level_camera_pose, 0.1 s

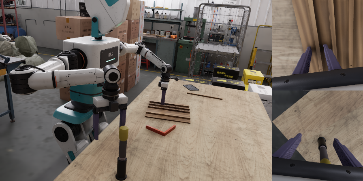R -77 500 815, -1 100 1, 88 0 47, 100. L 247 653 1558, 1 100 0, -18 0 -98, 38. Base. Camera 678, 2 35 94, 100 -7 0
R481625454499600501588500547100 L562663639501600500482500402038 B500500500

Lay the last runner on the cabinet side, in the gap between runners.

L562662639501600500481500402038
